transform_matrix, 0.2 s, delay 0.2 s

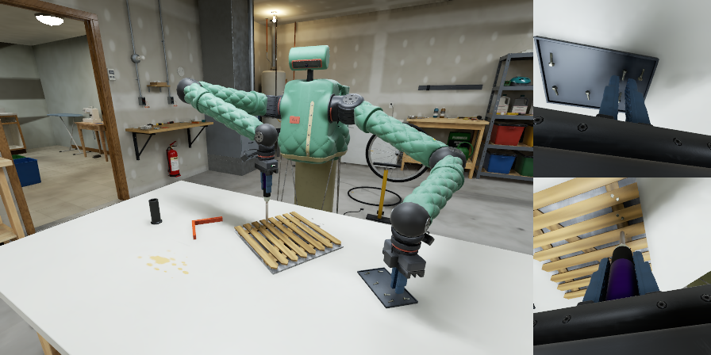R 697 73 185, -1 0 -100, -56 -83 0, 30. L 843 571 28, 0 0 -100, 80 60 0, 10. Base. Camera 1536 539 539, -83 -46 -31, -48 88 0
right matrix: 0.828 -0.560 -0.005 0.697 -0.560 -0.828 0.003 0.073 -0.006 0.001 -1.000 0.185; gripper: 0.030
left matrix: -0.599 0.801 -0.004 0.843 0.801 0.599 0.002 0.571 0.004 -0.002 -1.000 0.028; gripper: 0.010
base: 0.000 0.000 0.000

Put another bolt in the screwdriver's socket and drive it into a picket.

right matrix: 0.828 -0.560 -0.005 0.695 -0.560 -0.828 0.002 0.075 -0.006 0.001 -1.000 0.181; gripper: 0.019
left matrix: -0.622 0.783 0.000 0.843 0.783 0.622 0.000 0.571 0.000 0.000 -1.000 0.019
